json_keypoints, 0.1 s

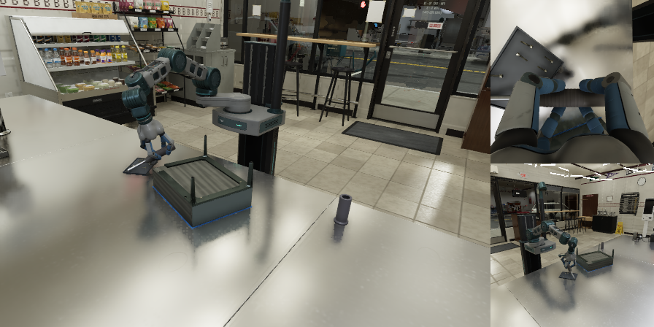R 579 -19 821, -35 9 -93, -36 91 22, 41, tips 0 -30 155, 30 0 154, 0 30 155, -30 0 155. Base. Camera 1423 970 1358, -76 -50 -41, -57 82 5
{"arm": {"points": [621.5, -29.9, 933.2, 590.3, -47.0, 814.6, 568.2, 8.4, 828.2], "thumb": [0.0, -30.0, 154.5], "index": [29.9, 0.0, 154.5], "middle": [0.0, 30.2, 154.8], "ring": [-29.6, 0.0, 154.6]}, "base": [0.0, 0.0, 0.000]}

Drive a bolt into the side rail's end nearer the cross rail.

{"arm": {"points": [625.3, -20.2, 932.3, 588.2, -41.1, 817.8, 570.7, 1.1, 825.1], "thumb": [-1.0, -12.1, 146.6], "index": [3.7, -9.0, 140.5], "middle": [-5.0, 8.2, 143.8], "ring": [1.4, -9.0, 136.6]}}
